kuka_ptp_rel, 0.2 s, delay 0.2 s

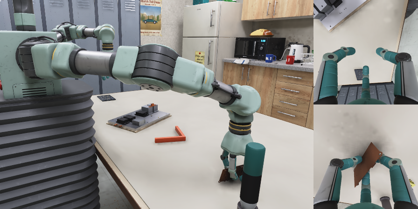R joints 94 59 -121 62 -97 79 -108, 512 -553 16, 0 0 -100, -10 -99 0, 15, tips 0 -19 145, 20 11 145, 4 -2 143. L joints 117 59 -109 118 -110 107 -134, 416 297 209, 0 0 -100, -92 -40 0, 58, tips 0 37 146, 32 -19 147, -32 -18 147. Torso joints 295. Base. Camera -10 -979 421, 48 83 -27, 87 -50 1

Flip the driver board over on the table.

R: PTP_REL {A1 1.95, A2 -1.12, A3 -2.32, A4 4.11, A5 -5.51, A6 0.68, A7 9.28}
R: GRIP(15.1)
R: SET_middle({middle_x -8.5, middle_y 4.6, middle_z 0.5})
